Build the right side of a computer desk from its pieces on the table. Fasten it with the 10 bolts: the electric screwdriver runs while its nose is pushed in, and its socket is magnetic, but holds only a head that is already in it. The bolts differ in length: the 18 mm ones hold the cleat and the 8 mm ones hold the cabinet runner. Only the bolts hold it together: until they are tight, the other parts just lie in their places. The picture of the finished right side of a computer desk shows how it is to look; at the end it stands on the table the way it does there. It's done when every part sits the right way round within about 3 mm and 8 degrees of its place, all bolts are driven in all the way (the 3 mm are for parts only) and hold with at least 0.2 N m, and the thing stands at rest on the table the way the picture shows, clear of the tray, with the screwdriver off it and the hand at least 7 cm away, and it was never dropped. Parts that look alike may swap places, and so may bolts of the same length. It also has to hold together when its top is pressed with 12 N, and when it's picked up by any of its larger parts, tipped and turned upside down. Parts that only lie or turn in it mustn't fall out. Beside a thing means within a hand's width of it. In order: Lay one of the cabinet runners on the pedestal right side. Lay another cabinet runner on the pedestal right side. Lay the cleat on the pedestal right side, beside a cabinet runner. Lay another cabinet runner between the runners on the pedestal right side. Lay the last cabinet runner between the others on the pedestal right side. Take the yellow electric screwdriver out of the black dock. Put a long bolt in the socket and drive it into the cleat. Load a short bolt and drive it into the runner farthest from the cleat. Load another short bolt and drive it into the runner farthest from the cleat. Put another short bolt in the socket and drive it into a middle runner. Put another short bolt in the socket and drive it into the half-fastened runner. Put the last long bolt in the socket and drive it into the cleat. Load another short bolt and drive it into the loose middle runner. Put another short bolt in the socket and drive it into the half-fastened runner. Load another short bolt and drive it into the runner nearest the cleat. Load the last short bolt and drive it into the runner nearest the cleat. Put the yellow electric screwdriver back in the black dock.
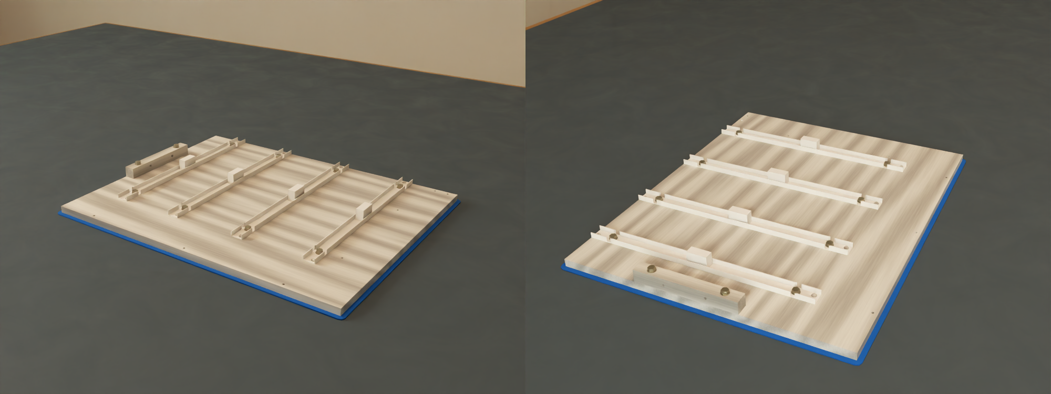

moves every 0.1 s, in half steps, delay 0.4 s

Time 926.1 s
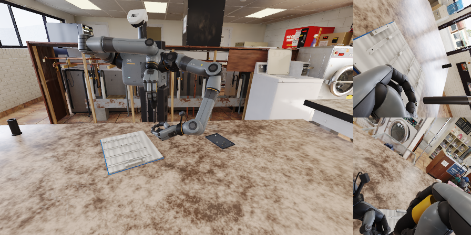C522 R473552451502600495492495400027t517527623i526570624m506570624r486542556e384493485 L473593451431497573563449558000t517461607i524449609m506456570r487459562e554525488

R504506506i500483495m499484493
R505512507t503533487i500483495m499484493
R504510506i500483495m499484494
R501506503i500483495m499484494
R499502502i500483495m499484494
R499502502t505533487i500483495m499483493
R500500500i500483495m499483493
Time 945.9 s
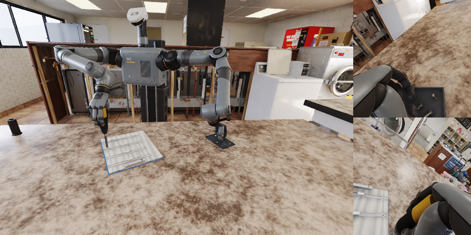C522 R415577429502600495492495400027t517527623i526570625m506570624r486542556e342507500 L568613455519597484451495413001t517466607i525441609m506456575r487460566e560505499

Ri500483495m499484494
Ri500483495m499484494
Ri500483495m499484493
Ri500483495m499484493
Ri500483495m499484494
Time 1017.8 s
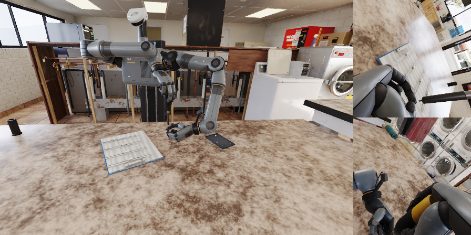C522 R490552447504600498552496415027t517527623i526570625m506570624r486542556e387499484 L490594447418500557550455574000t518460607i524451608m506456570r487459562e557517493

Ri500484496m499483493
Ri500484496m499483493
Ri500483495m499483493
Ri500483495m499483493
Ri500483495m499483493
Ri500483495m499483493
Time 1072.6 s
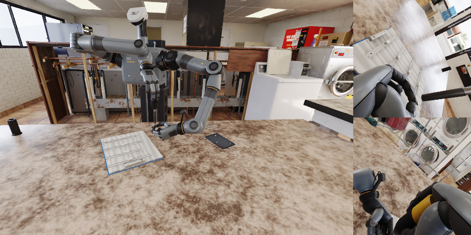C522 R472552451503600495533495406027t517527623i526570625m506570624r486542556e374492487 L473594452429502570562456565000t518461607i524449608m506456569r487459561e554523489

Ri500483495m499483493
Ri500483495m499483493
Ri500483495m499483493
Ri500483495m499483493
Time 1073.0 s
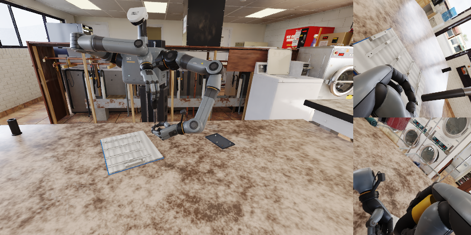C522 R472552451503600495533495406027t517527623i526570625m506570624r486542556e374492487 L473594452428502570562456565000t518461607i524449608m506456569r487459561e554523490

Ri500483495m499483493
Ri500483495m499483493
Ri500483495m499483493
Ri500483495m499483493
Ri500483495m499483493
Ri500483495m499483493
Ri500483495m499483493
Ri500483495m499483493
Ri500483495m499483493
Ri500483495m499483493
Ri500483495m499483493
Ri500483495m499483493
Ri500483495m499483493
Ri500483495m499483493
Ri500483495m499483493
Ri500483495m499483493 Lt500499500
Ri500483495m499483493
Ri500483495m499483493
Ri500483495m499483493 Li500502499
Ri500483495m499483493
Ri500483495m499483493
Ri500483495m499483493
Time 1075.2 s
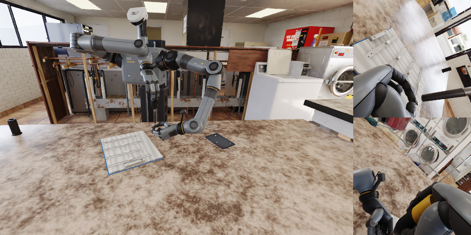C522 R472552451503600495533495406027t517527623i526570625m506570624r486542556e374492487 L473594452428502570562456565000t518461607i524449608m506456569r487459561e554523490

Ri500483495m499483493
Ri500483495m499483493
Ri500483495m499483493
Ri500483495m499483493
Ri500483495m499483493
Ri500483495m499483493
Ri500483495m499483493
Ri500483495m499483493
Ri500483495m499483493
Ri500483495m499483493
Ri500483495m499483493
R501498503i500483495m499483493
R500504509i500483495m499483493
R499510515i500483495m499483493
R499508511i500483495m499483493
R497504505i500483495m499483493 L499498502
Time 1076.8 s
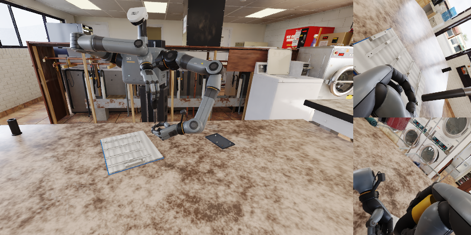C522 R473552451503600495533495406027t517527623i526570625m506570624r486542556e374492487 L473594452428502570562456565000t518461607i524449609m506456569r487459561e554523490

R499504502i500483495m499483493
R500504500i500483495m499483493
R501502498i500483495m499483493
R501500498i500483495m499483493 Li500502498
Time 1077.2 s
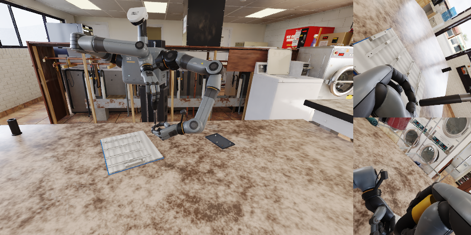C522 R472554453503600495533494406027t517527623i526570625m506570624r486542556e374492487 L473593452428502570562456565000t518461607i524449609m506456569r487459561e554523490

R500498500500494500500i500483495m499483493
R500498504500488500500i500483495m499483493
R496498505500488500500i500483495m499483493
R493496501501488498500i500483495m499483493
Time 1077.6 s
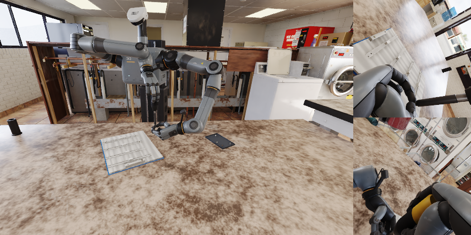C522 R473555453503600495533494406027t517527623i526570625m506570624r486542556e375493486 L473594452428502570562456565000t517460607i524449609m506456569r487459561e554523490

R496496498500490500500i500483495m499483493
R504498497500494500500i500483495m499483493
R505498503i500483495m499483493
R504498506500502500500i500483495m499483492 L502500501t501499500
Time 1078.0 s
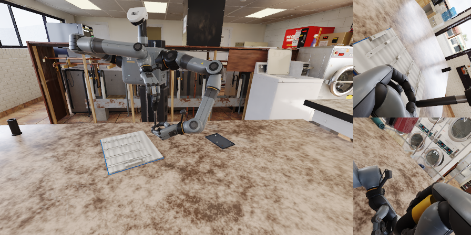C522 R472555453504600496542495409027t517527623i526570625m506570624r486542556e372494487 L473593452428502570562456565000t517460607i524449608m506456569r487459561e554523490

R498498504500508500500i500483495m499483493
R496498498500512500500i500483495m499483493
R499498497500512500500i500483495m499483493
R503498499500514500500i500483495m499483493
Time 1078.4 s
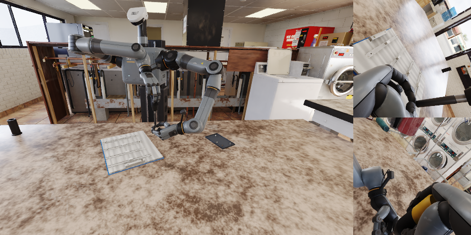C522 R473556453504600496544495410027t517527623i526570625m506570624r486542556e372494487 L473593452428502570562456565000t517460607i524449608m506456569r487459561e554523490

R502498501500516500500i500483495m499483493
R500498504498516499500i500483495m499483493
R496498503498514499500i500483495m499483493
R496498498499512502500i500483495m499483493
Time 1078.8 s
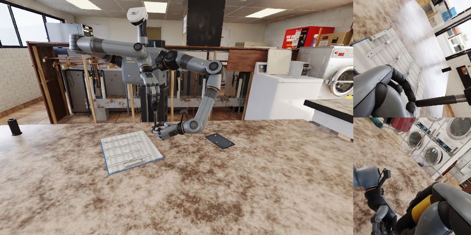C522 R472556453504600496536495407027t517527623i526570624m506570624r486542556e373493487 L473593452428502570562456565000t518460607i524449608m506456569r487459561e554523490

R504496497499510502500i500483495m499483493
R506496501500506500500i500483495m499483493
R503498504i500483495m499483493
R496498505500498500500i500483495m499483493
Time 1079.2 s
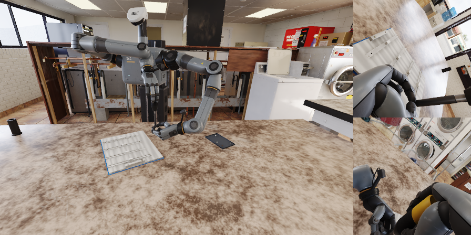C522 R472556453503600495524495403027t517527623i526570624m506570624r486542556e377492486 L473593452428502570562456565000t518460607i524449608m506456569r487459561e554523490

R493498501500494500500i500483495m499483493
R495498496500490500500i500483495m499483493
R499498497500486500500i500483495m499483493
R501498503500484500500i500483495m499483493
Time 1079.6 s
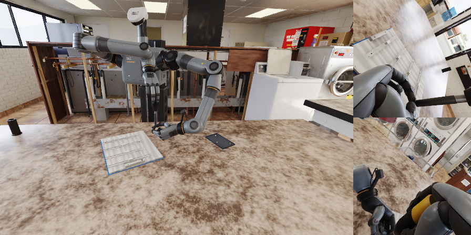C522 R473556454503600495522495403027t517527623i526570624m506570624r486542556e378492486 L473594452428502570562456565000t518460607i524449608m506456569r487459561e554523490

Ri500483495m499483493
R499496502i500483495m499483493
R499494502i500483495m499483493
R500492500i500483495m499483493
